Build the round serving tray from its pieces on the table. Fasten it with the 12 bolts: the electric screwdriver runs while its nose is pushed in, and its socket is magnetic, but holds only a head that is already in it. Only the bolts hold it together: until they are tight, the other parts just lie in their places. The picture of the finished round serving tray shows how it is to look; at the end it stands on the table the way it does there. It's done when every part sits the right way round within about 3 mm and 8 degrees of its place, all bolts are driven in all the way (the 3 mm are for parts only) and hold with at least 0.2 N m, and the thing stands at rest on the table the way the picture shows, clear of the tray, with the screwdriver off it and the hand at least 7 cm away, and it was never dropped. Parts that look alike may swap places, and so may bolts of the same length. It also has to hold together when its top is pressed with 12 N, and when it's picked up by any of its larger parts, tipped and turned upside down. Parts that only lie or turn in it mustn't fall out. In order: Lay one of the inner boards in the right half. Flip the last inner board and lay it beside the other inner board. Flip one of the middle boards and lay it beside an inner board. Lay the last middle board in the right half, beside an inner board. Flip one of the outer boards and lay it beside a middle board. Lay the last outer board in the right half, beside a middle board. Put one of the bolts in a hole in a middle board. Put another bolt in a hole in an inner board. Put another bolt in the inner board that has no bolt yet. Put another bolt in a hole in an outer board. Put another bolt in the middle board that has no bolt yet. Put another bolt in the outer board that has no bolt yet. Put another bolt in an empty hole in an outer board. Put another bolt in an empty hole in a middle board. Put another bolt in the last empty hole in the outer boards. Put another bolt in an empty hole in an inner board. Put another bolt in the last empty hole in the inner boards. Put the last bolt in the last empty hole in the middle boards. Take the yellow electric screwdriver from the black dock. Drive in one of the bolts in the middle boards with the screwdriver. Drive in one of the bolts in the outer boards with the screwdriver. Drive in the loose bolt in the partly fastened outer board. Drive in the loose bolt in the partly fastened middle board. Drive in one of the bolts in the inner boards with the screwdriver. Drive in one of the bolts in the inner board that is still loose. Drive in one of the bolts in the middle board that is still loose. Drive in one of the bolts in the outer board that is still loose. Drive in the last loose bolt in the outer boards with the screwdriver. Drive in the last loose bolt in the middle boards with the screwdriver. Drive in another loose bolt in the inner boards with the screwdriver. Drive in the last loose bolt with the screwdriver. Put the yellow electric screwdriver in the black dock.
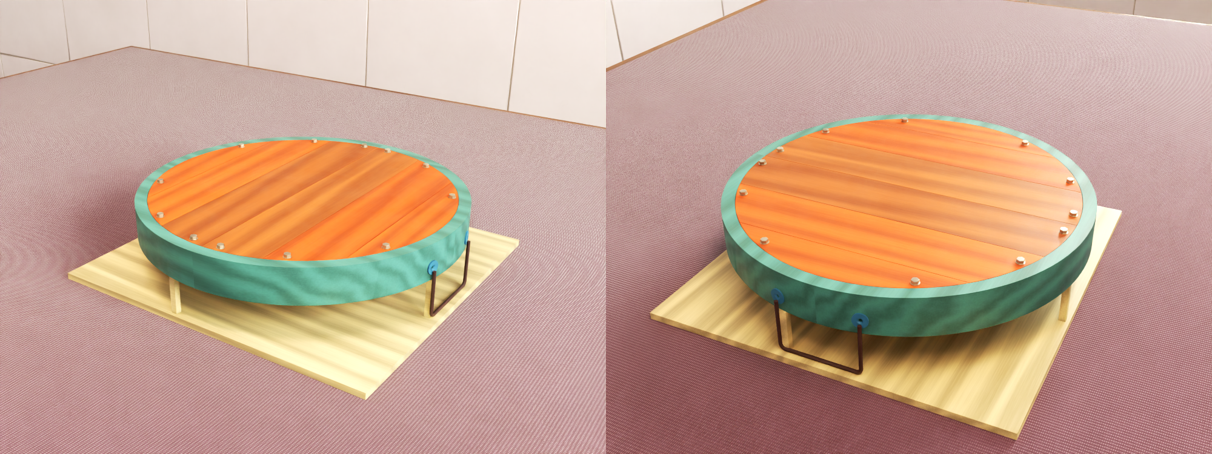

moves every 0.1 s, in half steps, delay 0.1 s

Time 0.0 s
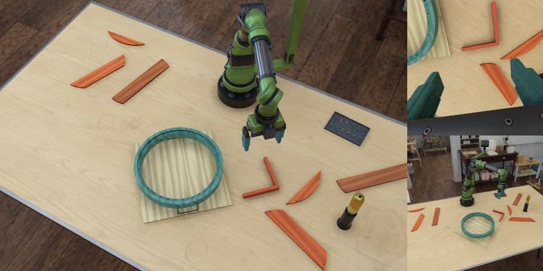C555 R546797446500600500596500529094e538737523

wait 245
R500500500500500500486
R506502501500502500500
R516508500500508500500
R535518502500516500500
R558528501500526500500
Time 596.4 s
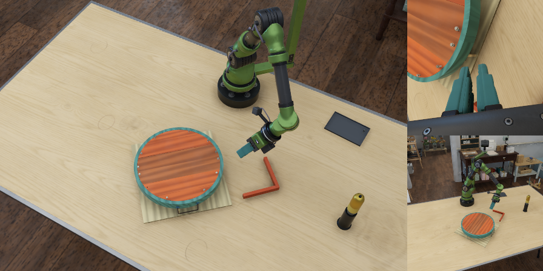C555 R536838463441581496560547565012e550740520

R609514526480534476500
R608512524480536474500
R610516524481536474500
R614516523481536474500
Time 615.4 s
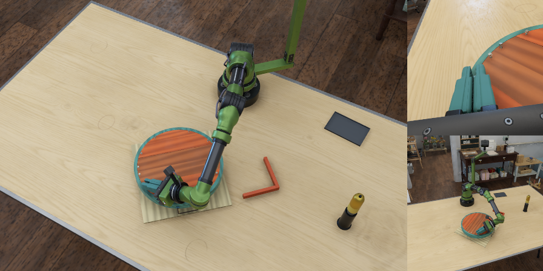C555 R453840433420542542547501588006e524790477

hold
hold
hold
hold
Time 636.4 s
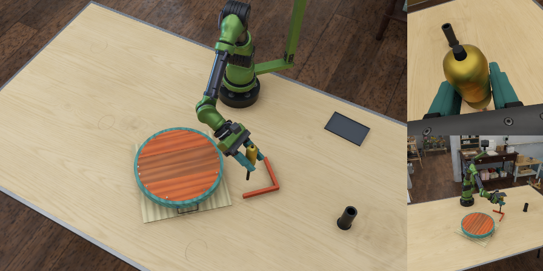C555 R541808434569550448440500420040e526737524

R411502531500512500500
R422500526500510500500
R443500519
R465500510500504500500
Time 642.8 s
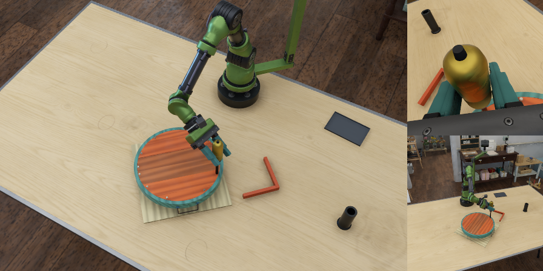C555 R518815441563550441432501427040e519739524

hold
R500508500
hold
hold
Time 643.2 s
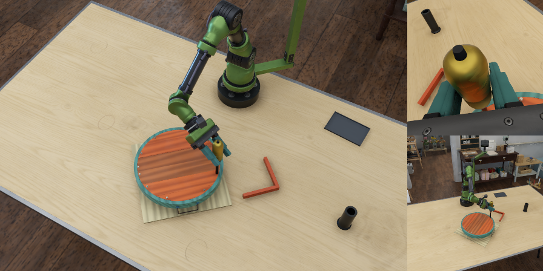C555 R518815441563550441432501427040e519739524

R500508500
hold
R500510500
hold
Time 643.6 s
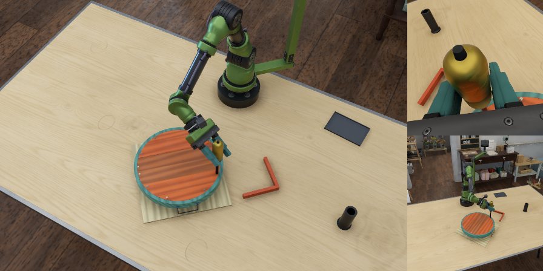C555 R518816441563551441432501427040e519739524

hold
hold
hold
hold
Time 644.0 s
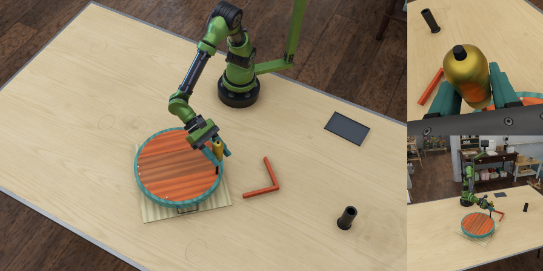C555 R518816441563551441432501427040e519739524

hold
hold
hold
R499508502
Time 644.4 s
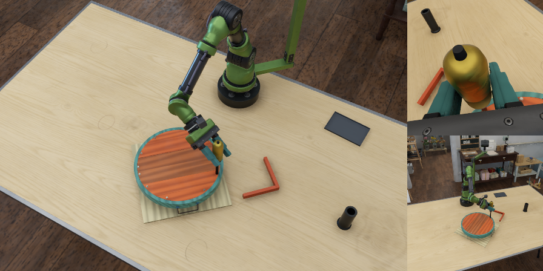C555 R518816441563550441432500427040e519739524

R498508500
hold
hold
hold
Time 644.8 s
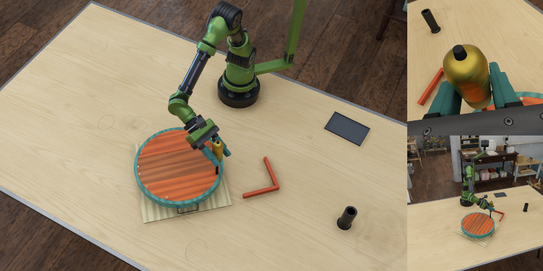C555 R518816441563550441432501427040e519739523

hold
hold
hold
hold
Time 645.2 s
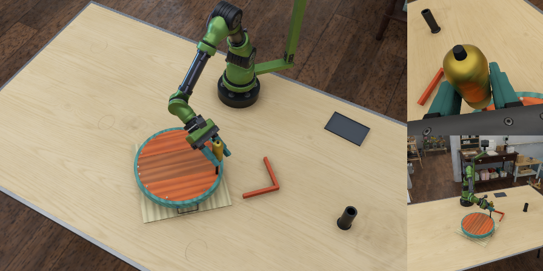C555 R518816441563550441432501427040e519739524

hold
hold
hold
hold
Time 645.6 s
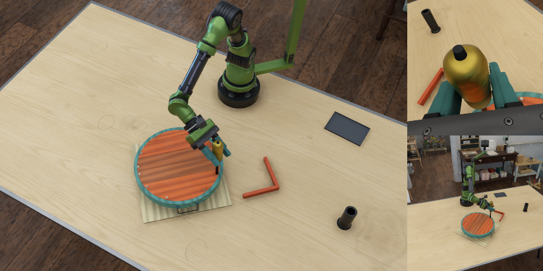C555 R518816441563550441432501427040e519739524

hold
hold
hold
hold
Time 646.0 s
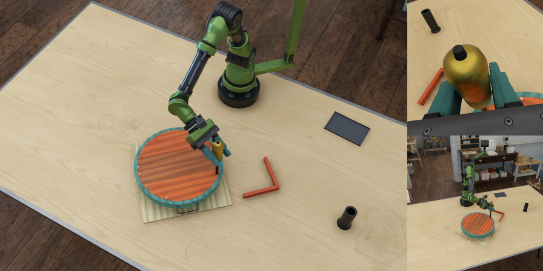C555 R518816441563550441432501427040e519739524

hold
hold
hold
hold
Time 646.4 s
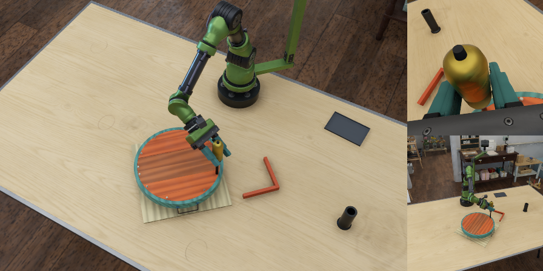C555 R518816441563550441432501427040e519739524

hold
hold
hold
hold
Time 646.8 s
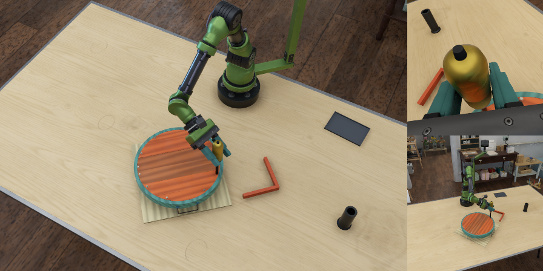C555 R518816441563550441432501427040e519739524

hold
hold
hold
hold
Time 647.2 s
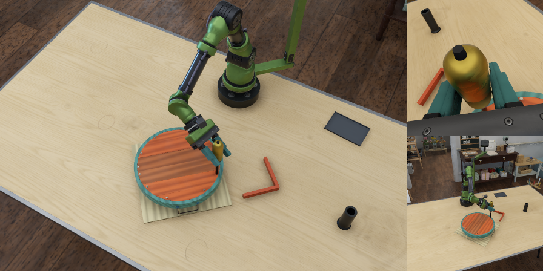C555 R518816441563550441432500427040e519739524

hold
R500506500
R500494500
R498480499
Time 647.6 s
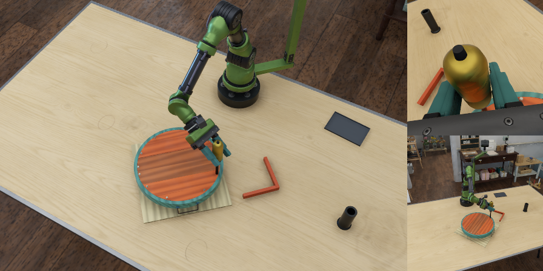C555 R518815441563550441432500427040e519739524

R491474488500500500500
R479466470
R465478447
R454488433498500500500
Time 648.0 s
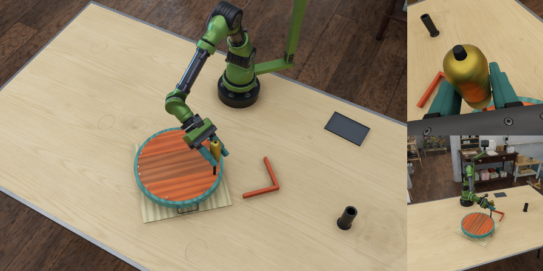C555 R515810437563551441432501427040e519739524

R457496438
R466500452
R481510474
R493516489
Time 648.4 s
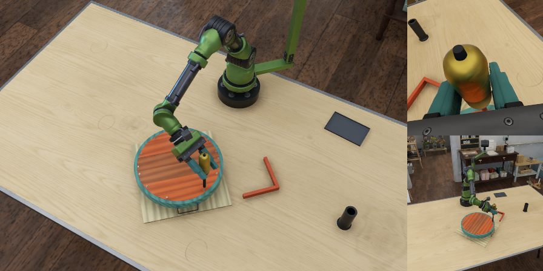C555 R507810425563550441432500427040e514745514

R500514498
R500510500
R500508500
R500508500
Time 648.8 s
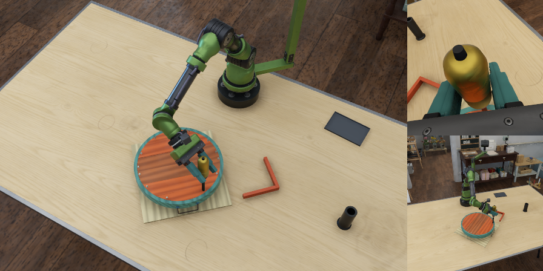C555 R507813424563550441432500427040e512747512

R500510502
R500512502
R502512501
R502512501
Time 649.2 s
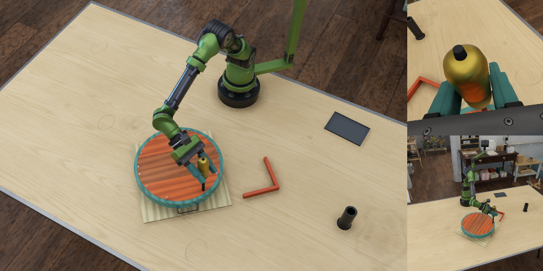C555 R507813425563550441432500427040e512747512

hold
R500512500
hold
R500510500
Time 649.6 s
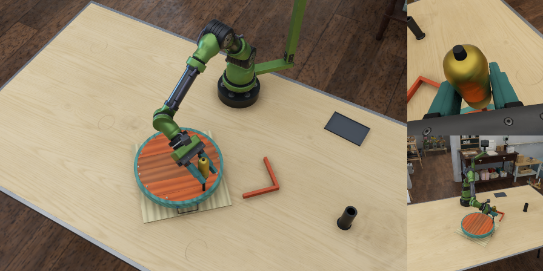C555 R507814425563550441432500427040e512747512

hold
R502510500
hold
hold
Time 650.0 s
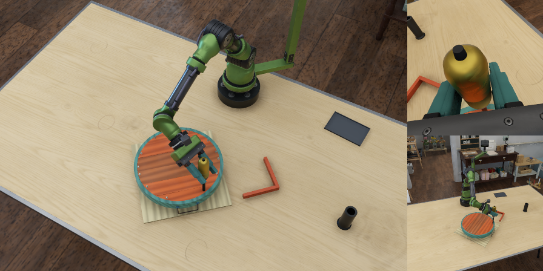C555 R507814425563550441432500427040e512747512

hold
hold
R500510500
hold
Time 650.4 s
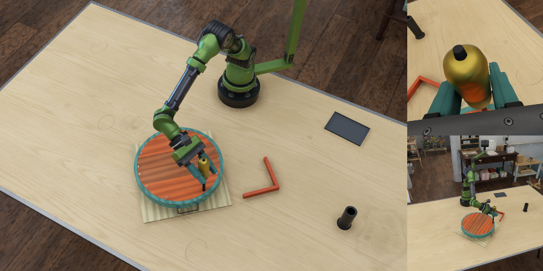C555 R507815425563550441432500427040e512747512

hold
hold
hold
hold
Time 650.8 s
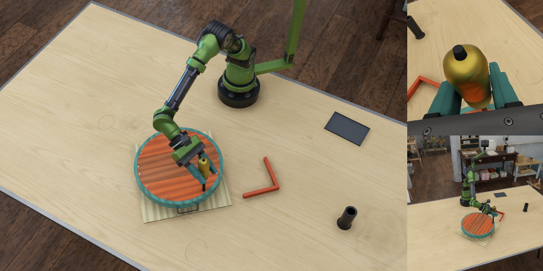C555 R507815425563550441432500427040e512747512

R500510500
hold
hold
R500510500
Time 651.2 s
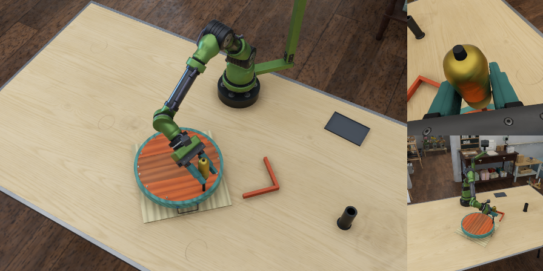C555 R507815425563550441432500427040e512747511

hold
hold
R500510500
hold
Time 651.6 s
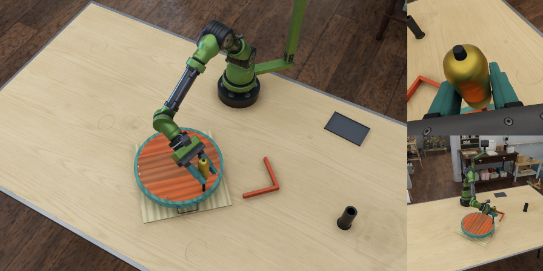C555 R507815425563550441432500427040e512747511

hold
R502510500
hold
R502510500
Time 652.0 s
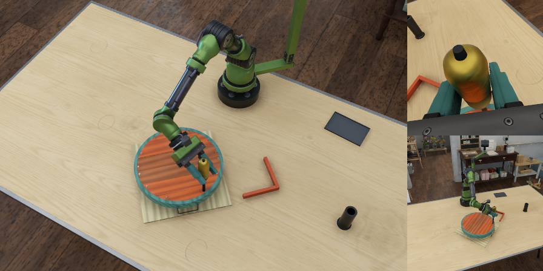C555 R507815425563550441432500427040e512747511

hold
R500510500
hold
hold
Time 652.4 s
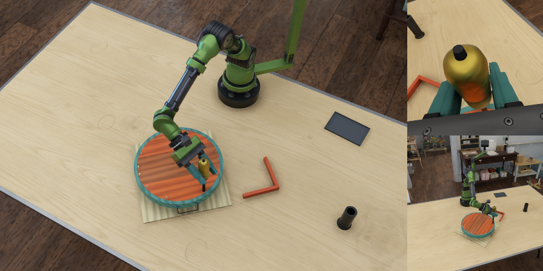C555 R507815425563550441432500427040e512747511

hold
hold
hold
R502510500
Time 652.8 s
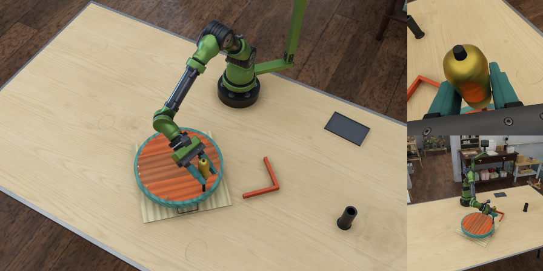C555 R507815425563550441432500427040e512747511

hold
hold
R500510500
hold
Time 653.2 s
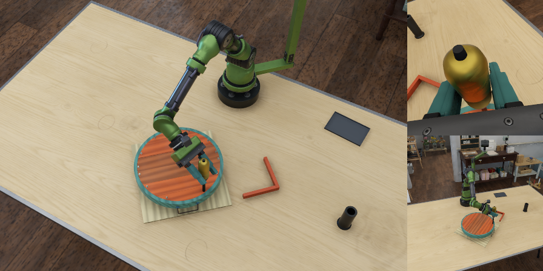C555 R507816425563550441432500427040e512747511

hold
hold
hold
hold
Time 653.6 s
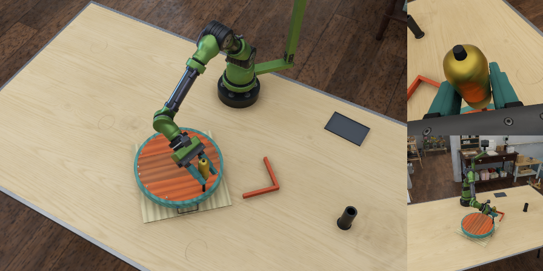C555 R507816425563550441432500427040e512747511

hold
hold
hold
hold
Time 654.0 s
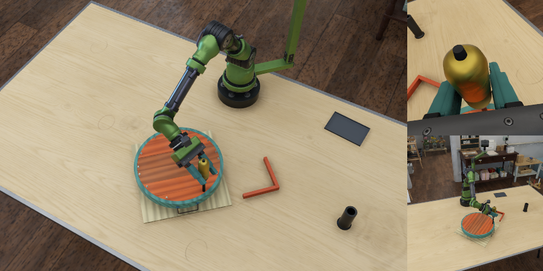C555 R507816425563550441432500427040e512747511

hold
hold
hold
hold
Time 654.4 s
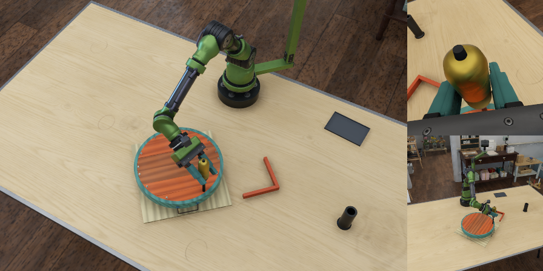C555 R507816425563550441432500427040e512747511

hold
hold
hold
hold
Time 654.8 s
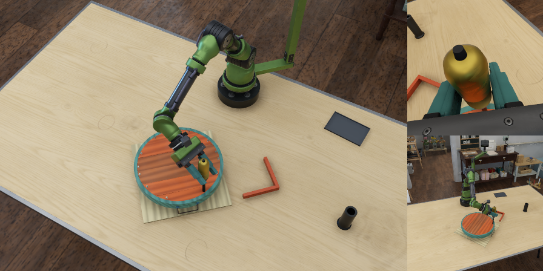C555 R507816425563550441432500427040e512747511

hold
hold
hold
hold
